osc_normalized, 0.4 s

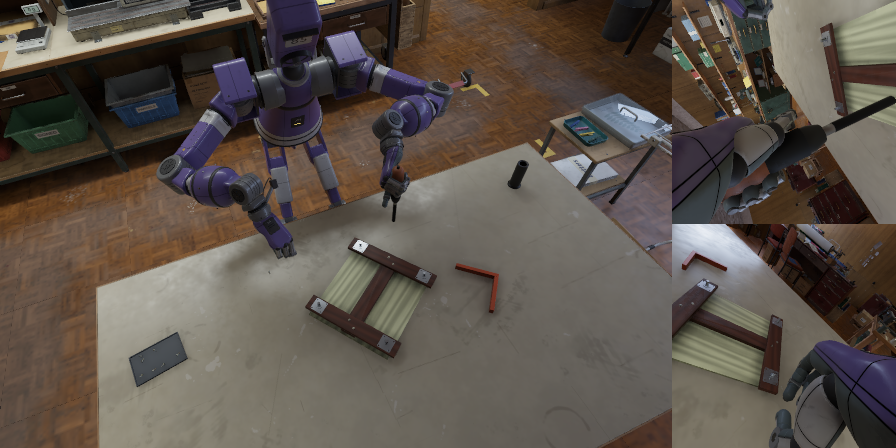R 557 -206 172, -1 -1 -100, 94 35 -1, 4, tips 17 33 106, 18 61 108, 6 44 74, -10 40 66. L 623 158 314, 86 40 -33, -39 92 10, 0, tips 65 -96 79, 21 -32 75, 6 -27 68, -11 -28 65. Base. Camera 1225 -246 1119, -59 18 -79, 35 93 -5

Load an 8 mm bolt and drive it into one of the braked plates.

[0.000, 0.000, 0.000, 0.000, 0.000, 0.000, 0.91, 0.000, 0.000, 0.000, 0.000, 0.000, 0.000, 0.000, 0.000, 0.000, 0.000, 0.000, 0.000, 0.000, 0.000, 0.000, 0.000, 0.000, 0.000, 1.00, 0.000, 0.000, 0.000, 0.000, 0.000, 0.000, 0.000, 0.000, 0.000, 0.000, 0.000, 0.000, -0.006, 0.285, -0.002]
